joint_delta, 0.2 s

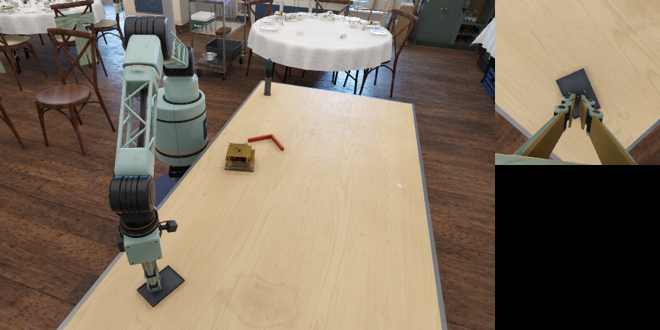R joints 91 61 63 0 56 -103, 14 -1004 26, 0 0 -100, 21 -98 0, 12. Torso joints 50. Base. Camera 215 -1587 867, 8 80 -59, 100 -8 2

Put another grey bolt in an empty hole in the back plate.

R500500500500500500488
